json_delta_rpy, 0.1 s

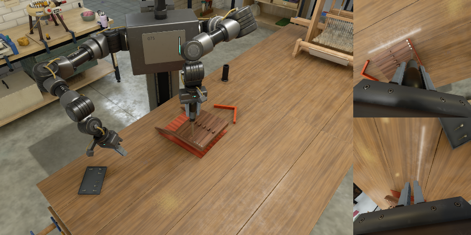R 559 -261 112, 2 49 -87, -59 -70 -41, 9. L 511 63 250, 0 0 -100, 0 -100 0, 35. Base. Camera 1377 -139 1008, -74 11 -66, 17 98 -3

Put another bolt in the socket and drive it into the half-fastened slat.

{"right": {"position": {"x": 1.1, "y": -13.7, "z": -0.8}, "rotation": {"roll": -3.4, "pitch": 2.7, "yaw": -7.2}, "grip": 0.09}, "left": {"grip": 0.22}}
